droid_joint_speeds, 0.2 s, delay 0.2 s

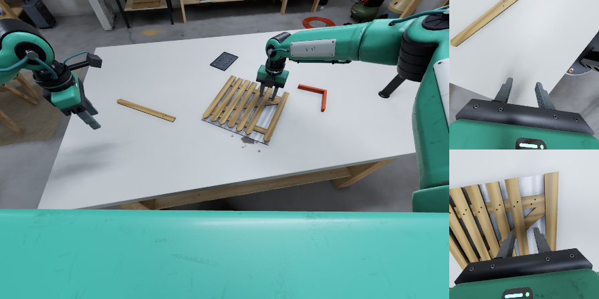R joints 98 21 -124 68 -70 65 63, 719 -177 59, -1 -1 -100, -39 -92 1, 42. L joints 93 76 -88 121 -87 94 -17, 467 389 196, 0 0 -100, -88 -47 0, 50. Torso joints 576. Base. Camera 124 3 591, 52 0 -86, 1 -100 0

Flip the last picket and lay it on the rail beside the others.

[0.29, 0.52, -0.03, 0.76, -0.23, 0.04, -0.65, 0.54, -0.21, -0.40, -0.06, -0.47, -0.19, -0.23, -0.80, 0.55, 0.000, 0.000, 0.000, 0.00]
